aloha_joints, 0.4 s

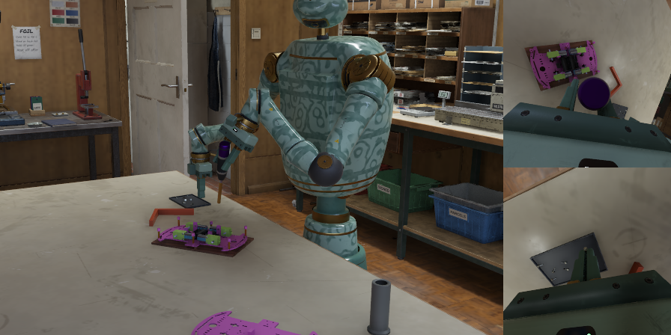R joints 2 45 -19 115 78 -113 73, 328 -327 39, 0 0 -100, 11 99 0, 2. L joints 44 17 -52 126 76 -131 132, 423 28 234, 45 -25 -86, 20 -91 37, 32. Torso joints 365. Base. Camera 1201 1593 626, -48 -85 -23, -87 49 1
[0.765, 0.303, -0.914, 2.196, 1.322, -2.286, 2.303, 0.29, 0.038, 0.793, -0.325, 2.011, 1.363, -1.968, 1.282, 0.02, 0.365, 0.000, 0.000, 0.000]

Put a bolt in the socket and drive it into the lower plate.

[0.765, 0.303, -0.914, 2.198, 1.325, -2.288, 2.306, 0.20, 0.049, 0.823, -0.322, 2.047, 1.417, -2.003, 1.327, 0.04, 0.365, 0.000, 0.000, 0.000]
